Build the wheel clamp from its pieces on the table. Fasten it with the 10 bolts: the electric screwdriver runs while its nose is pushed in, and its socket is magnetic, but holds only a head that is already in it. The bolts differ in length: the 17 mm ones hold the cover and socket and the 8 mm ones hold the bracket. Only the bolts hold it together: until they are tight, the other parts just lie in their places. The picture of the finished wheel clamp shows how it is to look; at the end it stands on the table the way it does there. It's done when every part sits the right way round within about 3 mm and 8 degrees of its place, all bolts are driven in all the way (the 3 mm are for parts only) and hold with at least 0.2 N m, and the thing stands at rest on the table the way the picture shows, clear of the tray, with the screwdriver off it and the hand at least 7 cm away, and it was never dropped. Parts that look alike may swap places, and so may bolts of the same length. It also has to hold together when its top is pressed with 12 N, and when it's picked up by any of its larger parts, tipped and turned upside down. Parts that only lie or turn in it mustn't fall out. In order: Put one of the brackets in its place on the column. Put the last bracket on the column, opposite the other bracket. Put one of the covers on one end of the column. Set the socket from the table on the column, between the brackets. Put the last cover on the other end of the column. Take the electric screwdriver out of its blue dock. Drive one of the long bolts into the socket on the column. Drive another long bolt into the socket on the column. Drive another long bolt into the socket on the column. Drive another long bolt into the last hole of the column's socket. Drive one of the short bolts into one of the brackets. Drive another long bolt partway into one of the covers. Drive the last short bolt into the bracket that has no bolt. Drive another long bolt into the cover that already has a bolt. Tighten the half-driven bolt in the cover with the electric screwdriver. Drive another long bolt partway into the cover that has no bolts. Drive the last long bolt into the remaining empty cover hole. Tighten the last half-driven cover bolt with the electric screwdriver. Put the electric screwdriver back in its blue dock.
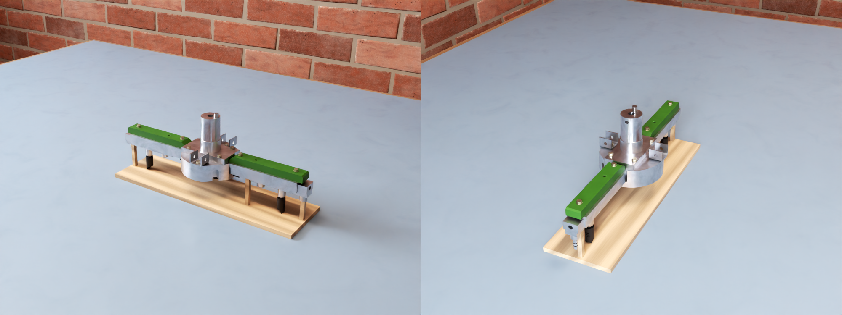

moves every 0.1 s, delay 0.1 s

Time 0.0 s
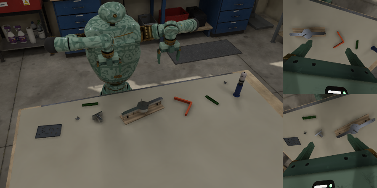C542 R450711531501600501596499527110e376660527 L537705555500600499596501527110e578670611

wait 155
R498501500500502500460
R494506498500507500460
R487514495500515500460 L499499501
R479522491500523500463 L499499501
R472528489500530500500
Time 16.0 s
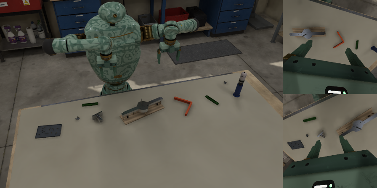C542 R446715530501600501599499512046e373662526 L537705555500600499596501527110e578670611

R469531489500535500500
R469532489500537500500
R468533488500537500500
R466535488500538500500
R466534489499538500500
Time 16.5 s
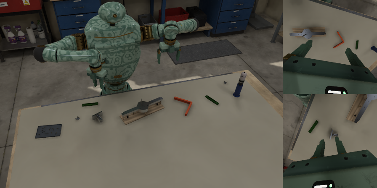C542 R431730523502600500590499456034e358674527 L537705555499600499596501527110e578670611

R467534490499537501500
R467535490500537501500
R466537489500538500500
R468536488500536500500
R470534489500535500500
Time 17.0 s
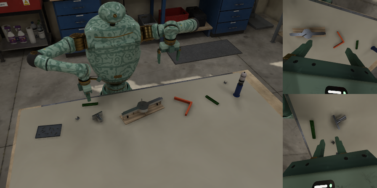C542 R413750517502600499541499409034e342687533 L537705555499600499596501527110e578670611

R470534488499536501500
R469533488499537501500
R469532489499536500500
R471530490499533500500
R478522492500524500500
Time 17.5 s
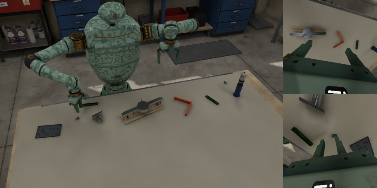C542 R394769510500600498470499405034e332697541 L537705555500600499596501527110e578670611

R487513495500514500500
R495505498499506500500
hold
R500499500
hold
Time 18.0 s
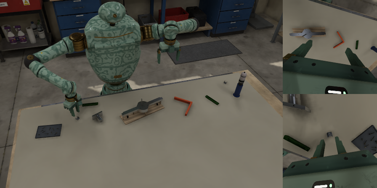C542 R389775508500600498453498412034e330700544 L537705555500600499596501527110e578670611

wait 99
R500502500
R502509500
R503516500501500500500
R502522500
R501523499500499500500
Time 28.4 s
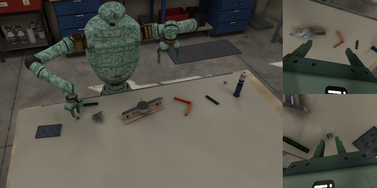C542 R390778508500600498453499412034e331701543 L537705555500600499596501527110e578670611

R500518500
R500511500
hold
R500501500
hold
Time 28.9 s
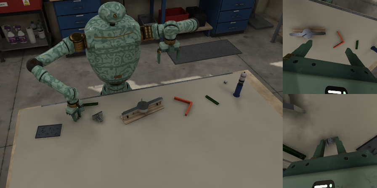C542 R390786507500600499454499411034e333704542 L537705555500600499596501527110e578670611

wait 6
R500499501500500500466
hold
hold
hold
R500499500
R500493500e500494499
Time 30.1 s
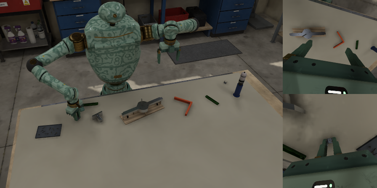C542 R390786507500600499454499411019e333704542 L537705555500600499596501527110e578670611

R500485500
R500475500
R499470501
R499474501
R499482501
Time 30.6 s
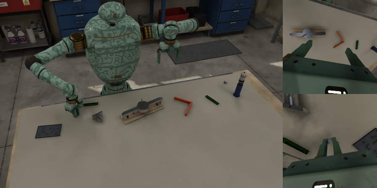C542 R390779507500600498454499411019e331700543 L537705555500600499596501527110e578670611

R500491501
hold
hold
hold
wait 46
R500495501
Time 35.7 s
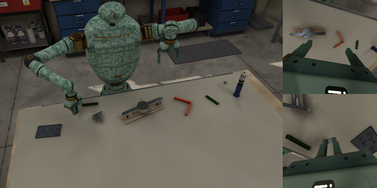C542 R390773507500600499454499411019e330699544 L537705555500600499596501527110e578670611

R501490501
R501487501
R500488500
R499492500
hold
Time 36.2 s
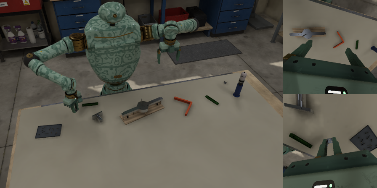C542 R390768508500600498454499411019e330697544 L537705555500600499596501527110e578670611

hold
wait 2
B500502500
B500510500
B500522500
B500534500
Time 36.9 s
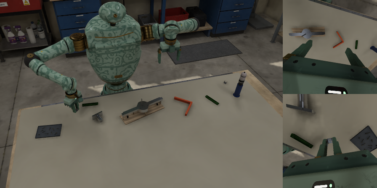C542 R392768508501600499454499411019e331697545 L538704555500600499596500527110e579670611

B500544501
B500551501
B500554500
B500555500
B500551501
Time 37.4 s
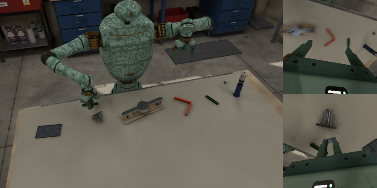C542 R414767514500600499454499411019e354697551 L561705561500600499596500527110e601670617

B500544501
B500535500
B500523500
hold
hold
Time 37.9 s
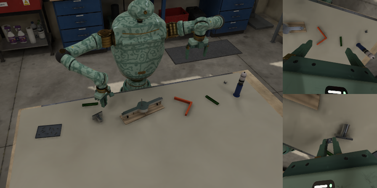C542 R435767520500600498454499411019e374697556 L582705568499600499596501528110e621670623

hold
hold
hold
hold
hold
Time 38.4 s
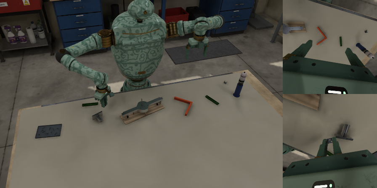C542 R435767520500600499454499411019e374697556 L581705567500600499596501528110e622670623

hold
hold
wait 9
R501500501500498500500 L502501502500498500460
R506500502500492500500 L508507504500493500460
R512499503500484500500 L516515508500486500460
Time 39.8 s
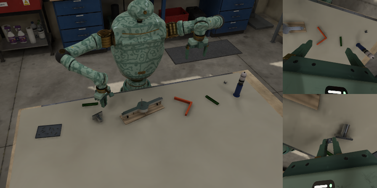C542 R435767520500600499455499411019e374697556 L581705567500600499596501529098e622671624

R519497504500476500500 L526525514500478500464
R524497506500469500500 L534531518500472500500
R528497507500465500500 L537532518500470500500
R529497506500464499500 L536531517500470500500
R529497506500463499500 L537533518500469499500
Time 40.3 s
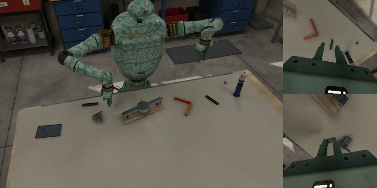C542 R446767522500600499499499400019e380696550 L595718574499600499577501564034e626681637

R528497507500462499500 L539534518500468499500
R528496507500462500500 L540535518500468500500
R528496507500463500500 L539535518500467500500
R527498505500465500500 L538535519500467499500
R526499504500465499500e525491487 L537535520500468499500
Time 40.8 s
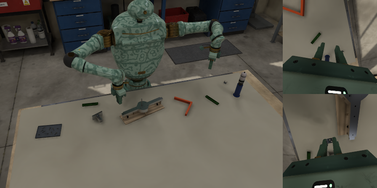C542 R462765526501600499563499423019e392694541 L616736583500600500528501596034e626693654

R526498505500464499500 L537533519500469499500
R527497506500463499500 L537532518499470499500
R528498506500463500500 L538533519499470499500e495511516
R529498505500463500500 L540534521500468499500
R527497505500464500500 L540534520500468500500
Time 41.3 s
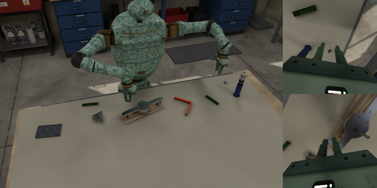C542 R476765529502600500598498479019e406690534 L635755594501600500471501596034e623698665

R525496505500465500500 L539534519499468500500
R525499506500466500500 L538533519499469499500
R524502505500469499500 L534528516500472499500
R518508504500477499500 L523520510500480499500
R510511502500486499500 L512511505499488499500
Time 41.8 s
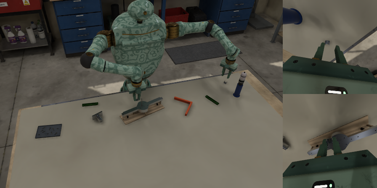C542 R490764532501600501592499540019e420687531 L655772604500600501424500566034e623699666

R503511502500494500500 L504504502
R500508501
hold
hold
hold
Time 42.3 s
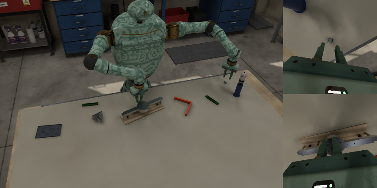C542 R493769533501600501586499551019e423690530 L658776605501600500418501557034e623699665

L500499500
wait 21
R501500501500499500500
R502501502
hold
R500501501
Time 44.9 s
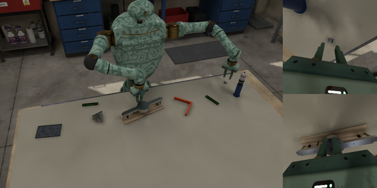C542 R493769533501600501585499552019e424690530 L659775605501600500418501557034e623699665

R499502501
R499502501
R499502501
R500501501
R500501500
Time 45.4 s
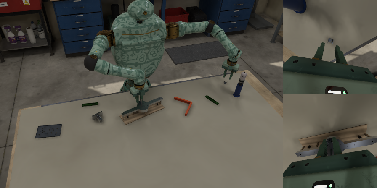C542 R493770534501600501585499552019e424691530 L659775605501600500418501557034e623699665

R500500500
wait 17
R500499499
hold
R500501500
R500502501
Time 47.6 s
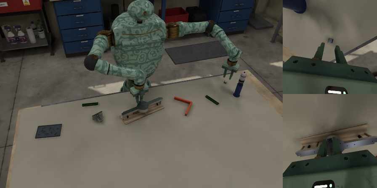C542 R493770533501600501585499552019e424691530 L659775605501600500418501557034e623699665

R500502501
R500500500
R499499501
hold
hold
R500500500
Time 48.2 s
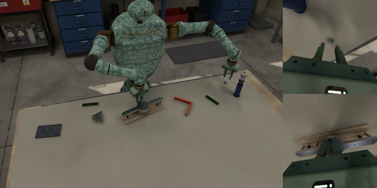C542 R493770533501600501585499552019e424691530 L659775605501600500418501557034e623699665

hold
hold
hold
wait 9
R500499501500500500514
R500499501500500500512
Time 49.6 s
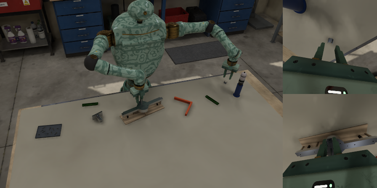C542 R493770533501600501585499552022e424691530 L659775605501600500418501557034e623699665

hold
hold
hold
R500495501
R500489501
R499481500
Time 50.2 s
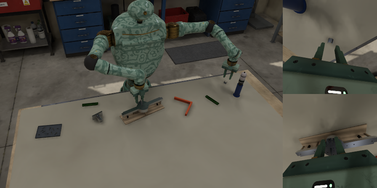C542 R493769533501600501585499552031e424690530 L659775605501600500418501557034e623699665

R498476499
R499479499
R500487499
R500494499
R500498500
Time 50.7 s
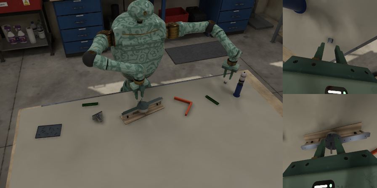C542 R493760533501600501585499552031e423685531 L659775605501600500418501557034e623699665

hold
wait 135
L499504500
L498511500
L498518500
L498522499
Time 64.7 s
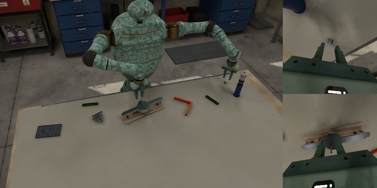C542 R493760533501600501585499552031e423684531 L658778605501600500418501557034e623699665

L499519499
L500513500
L500506500
hold
L500500500
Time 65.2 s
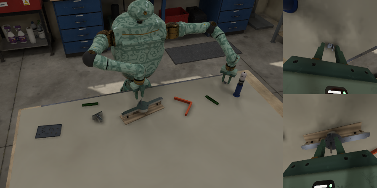C542 R493760533501600501585499552031e423684531 L658786605501600500418501557034e625699661

hold
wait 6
L499499500500500500466
hold
hold
L500500501
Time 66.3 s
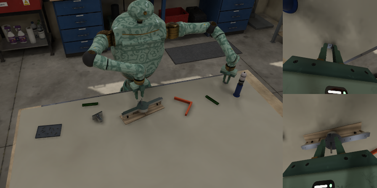C542 R493760533501600501585499552031e423684531 L658786605501600500418501557018e625699661

L500497501
L500491501
L500481500
L499472499
L499471498
L499478500
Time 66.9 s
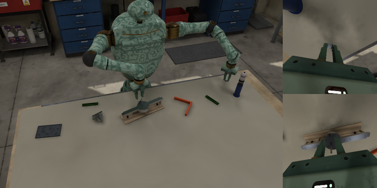C542 R493760533501600501585499552031e423684531 L658779604501600500418501557018e624699664

L500488501
L500495501
hold
hold
hold
hold
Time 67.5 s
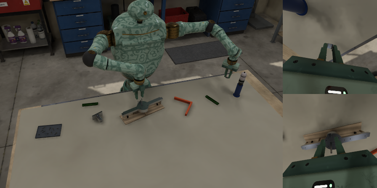C542 R493760533501600501585499552031e423684531 L658773604501600500418501557018e623698666

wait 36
R496500501500502500503 L497499499500501500500
R485502503499508500500 L489498494500504500500
R471504504499516500500 L479497488500508500500
R457505505500524500500 L466497480500512500500
R449507506500530500500 L458497475500515500500
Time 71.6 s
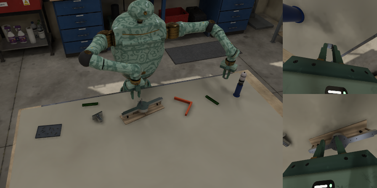C542 R485761534501600500593499537034e417685532 L652772601501600500423501564018e623698665

R445508507500532500500 L456497474500517500500
R445508507500533500500 L456498476500517500500
R443507506500534500500 L454497475500517501500
R440508506500535501500 L453496475500517501500
R439508507500536501500 L452496475500517501500
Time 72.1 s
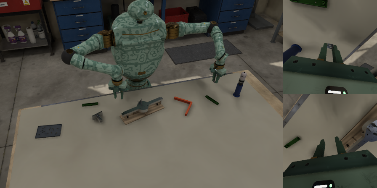C542 R459765536502600500599498485034e388690543 L631771589502600500443501582018e625697658

R441508508500536501500 L452497475500518500500
R445509506500534501500 L450498476500518500500e504494464
R446510504500534501500 L448498476500518501500
R446511504500533500500 L450495476500517501500
R445511505500533500500 L451495477500517501500e497493455
